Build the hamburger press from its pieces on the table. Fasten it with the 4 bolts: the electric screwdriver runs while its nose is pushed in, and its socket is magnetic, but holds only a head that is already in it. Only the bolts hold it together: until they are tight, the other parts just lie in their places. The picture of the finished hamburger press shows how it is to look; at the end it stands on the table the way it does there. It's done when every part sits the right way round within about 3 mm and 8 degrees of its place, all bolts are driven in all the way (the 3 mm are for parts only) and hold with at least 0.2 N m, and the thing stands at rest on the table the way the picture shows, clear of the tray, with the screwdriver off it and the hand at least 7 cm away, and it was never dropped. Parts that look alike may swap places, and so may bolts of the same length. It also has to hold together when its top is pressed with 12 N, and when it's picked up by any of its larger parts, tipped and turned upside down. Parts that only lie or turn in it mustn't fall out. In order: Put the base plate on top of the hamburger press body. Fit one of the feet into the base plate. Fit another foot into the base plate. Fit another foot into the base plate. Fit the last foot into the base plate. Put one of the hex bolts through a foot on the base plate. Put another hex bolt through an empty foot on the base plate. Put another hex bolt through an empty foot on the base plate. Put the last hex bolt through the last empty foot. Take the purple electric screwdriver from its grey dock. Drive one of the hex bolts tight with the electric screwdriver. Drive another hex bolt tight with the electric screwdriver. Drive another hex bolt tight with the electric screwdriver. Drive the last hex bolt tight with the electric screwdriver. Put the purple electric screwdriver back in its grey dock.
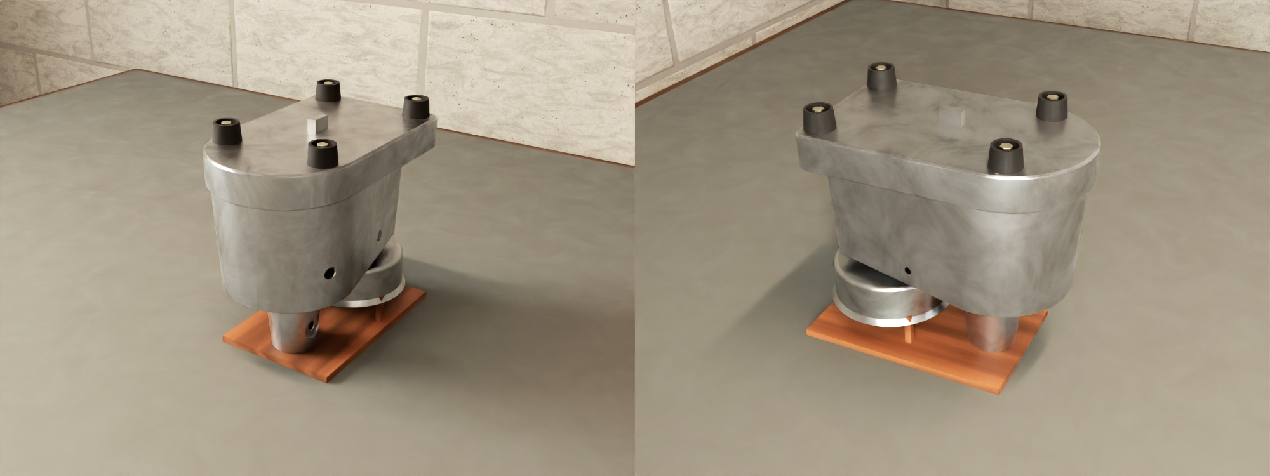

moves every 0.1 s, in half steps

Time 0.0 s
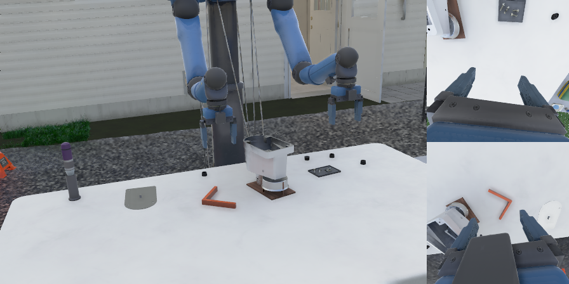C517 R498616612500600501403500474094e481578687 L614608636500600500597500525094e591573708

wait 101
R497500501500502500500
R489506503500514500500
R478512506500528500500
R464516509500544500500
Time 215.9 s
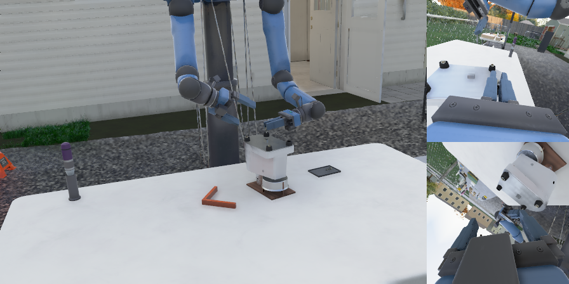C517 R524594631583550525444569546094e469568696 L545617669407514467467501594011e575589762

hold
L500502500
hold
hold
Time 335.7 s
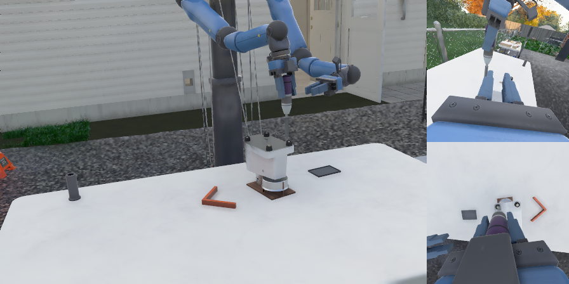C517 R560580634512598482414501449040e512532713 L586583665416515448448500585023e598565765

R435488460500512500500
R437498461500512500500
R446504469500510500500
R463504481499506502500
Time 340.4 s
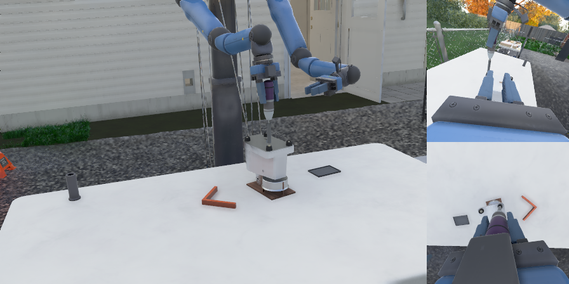C517 R544584626509598481409500458040e504533709 L586583665416515448448500585023e598565765

R499520502
R499518502
R501518503
R498516503
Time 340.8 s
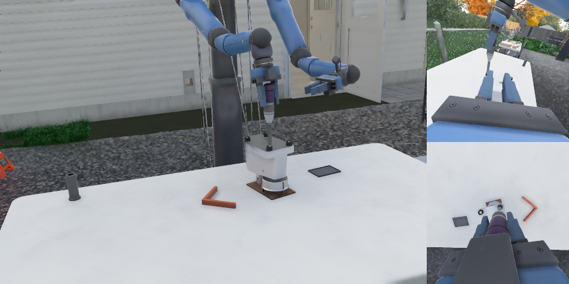C517 R545586626510598480409501458040e504533709 L586583665416515448448501585023e598565765

hold
R501514503
R501514503
R501514503
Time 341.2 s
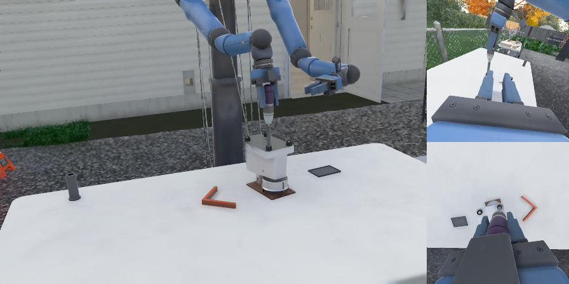C517 R544587626509598480409499458040e505533709 L586583665416515448448500585023e598565765

R500516500
R500518500
hold
R498520499
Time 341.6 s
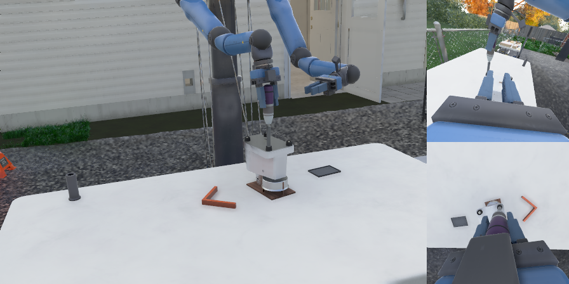C517 R544587625509598480409500458040e505532709 L586583665416515448448501585023e598565765

hold
R498520499
hold
hold
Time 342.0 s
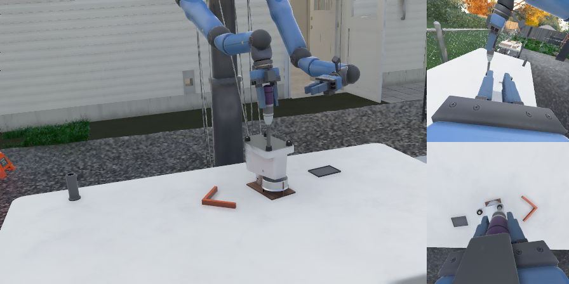C517 R544587625509598481409500458040e504532709 L586583665416515448448501585023e598565765

R500520500
hold
hold
hold
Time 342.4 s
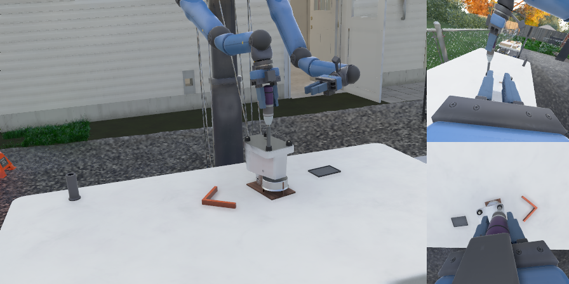C517 R544588625509598481409500458040e504532709 L586583665416515448448501585023e598565765

hold
R500520500
hold
R498522499
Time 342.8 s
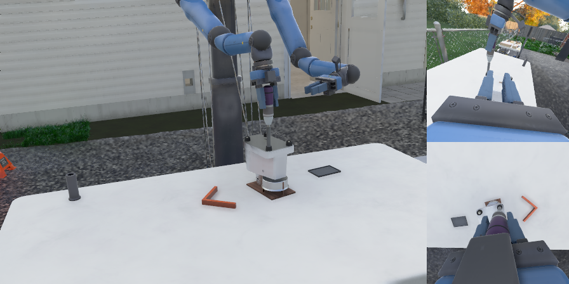C517 R544588625509598481409500458040e504532709 L586583665416515448448501585023e598565765

hold
R500522500
R500522500
R500524500
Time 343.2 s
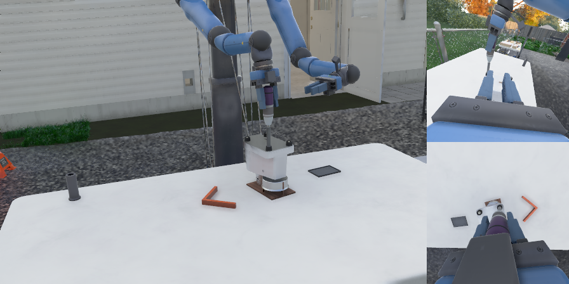C517 R544588625509598481409500458040e504531709 L586583665416515448448501585023e598565765

hold
hold
hold
R498522499501500498500
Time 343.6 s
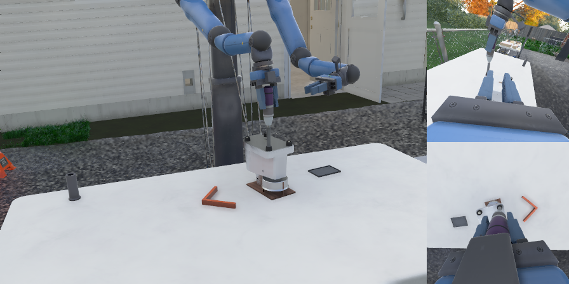C517 R544588625509598481409500458040e504531709 L586583665416515448448501585023e598565765

hold
hold
hold
R500522500
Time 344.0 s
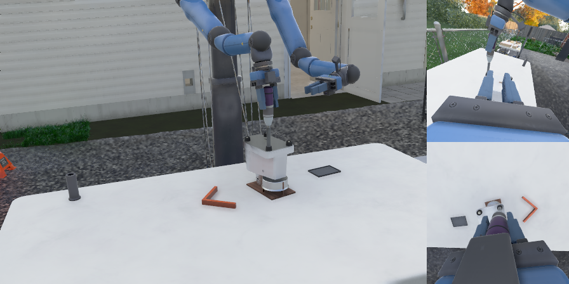C517 R544588625510598481410500457040e504532709 L586583665416515448448501585023e598565765

R497524501
hold
hold
R500524500
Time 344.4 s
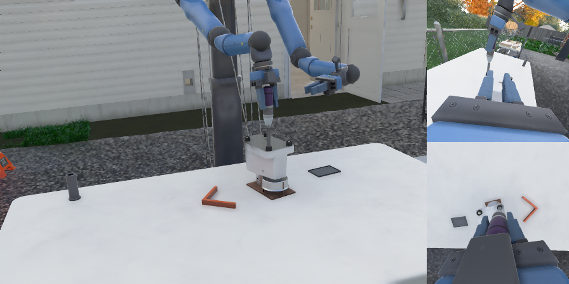C517 R544588625510598480409500458040e504532709 L586583665416515448448501585023e598565765

hold
hold
hold
hold
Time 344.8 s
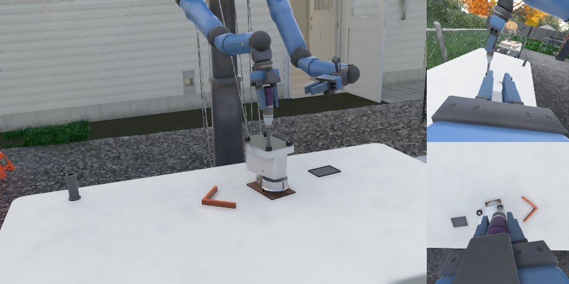C517 R544588625509598480409500458040e504532709 L586583665416515448448501585023e598565765

hold
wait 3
R497516501
R497502501
R500484500
